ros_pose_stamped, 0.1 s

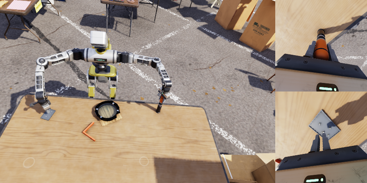R 486 -421 67, -2 3 -100, -77 -63 0, 10. L 400 575 180, 0 0 -100, -87 -50 0, 37. Base. Camera 1431 153 1396, -67 12 -73, 5 99 12
right_pose: {position: {x: 0.4859, y: -0.4211, z: 0.0666}, orientation: {x: -0.903, y: 0.428, z: 0.015, w: 0.008}}
right_gripper: {position: 0.0103}
left_pose: {position: {x: 0.4001, y: 0.5750, z: 0.1800}, orientation: {x: 0.866, y: -0.500, z: -0.001, w: 0.003}}
left_gripper: {position: 0.0366}
base: {forward: 0.0000, left: 0.0000, turn_left: 0.000}

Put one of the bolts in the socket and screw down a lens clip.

right_pose: {position: {x: 0.4859, y: -0.4201, z: 0.0576}, orientation: {x: -0.897, y: 0.441, z: 0.016, w: 0.007}}
left_pose: {position: {x: 0.4001, y: 0.5750, z: 0.1800}, orientation: {x: 0.866, y: -0.500, z: 0.000, w: 0.002}}
left_gripper: {position: 0.0266}
base: {forward: 0.0000, left: -0.0001, turn_left: 0.000}
